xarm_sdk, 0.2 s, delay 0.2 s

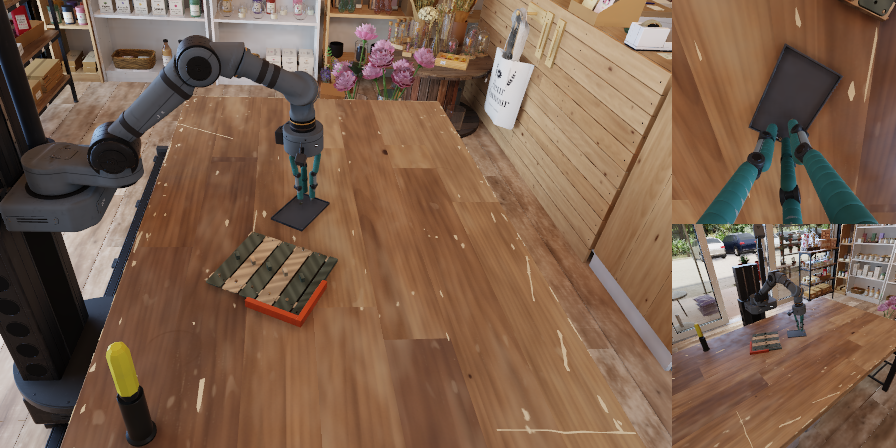R 658 63 41, 6 5 -100, -79 -61 -8, 21. Base. Camera 624 -1090 802, 9 80 -60, 100 -6 6
arm.set_servo_cartesian([658.3, 63.2, 41.2, -175.4, 0.1, -52.4])
arm.set_gripper_position(140)
base.move(0.0, 0.0, 0.0)

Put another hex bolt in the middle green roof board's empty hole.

arm.set_servo_cartesian([655.3, 60.4, 39.2, -176.3, -0.2, -49.4])
arm.set_gripper_position(107)
